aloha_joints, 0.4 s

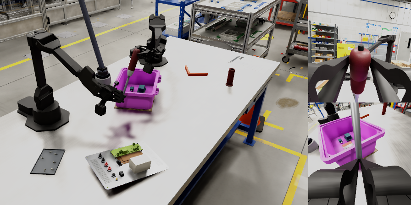R joints 12 1 127 68 63 66, 348 -235 132, -2 84 -55, 100 -2 -8, 2. L joints 52 36 65 115 48 66, 361 -139 321, -9 -98 19, -100 9 2, 35. Camera 1162 -1195 852, -47 72 -52, 83 56 3
[0.911, 0.626, 1.126, 2.014, 0.832, 1.156, 0.53, 0.215, 0.010, 2.222, 1.185, 1.095, 1.150, 0.03]

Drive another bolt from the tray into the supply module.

[0.910, 0.626, 1.126, 2.014, 0.832, 1.158, 0.38, 0.216, 0.004, 2.218, 1.183, 1.095, 1.159, 0.00]
